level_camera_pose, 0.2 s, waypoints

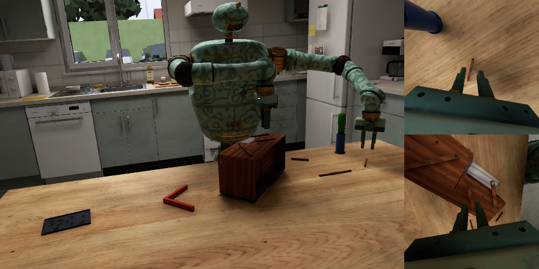R 225 312 1148, 0 100 0, -22 0 98, 18. L 685 465 1256, -2 100 0, 85 2 -53, 26. Base. Camera 538, -2 28 96, 100 7 0
R556578537500600500478500598018 L671616564498600500585502447026 B500500500

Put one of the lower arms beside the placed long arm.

L672620564500600500585500448026
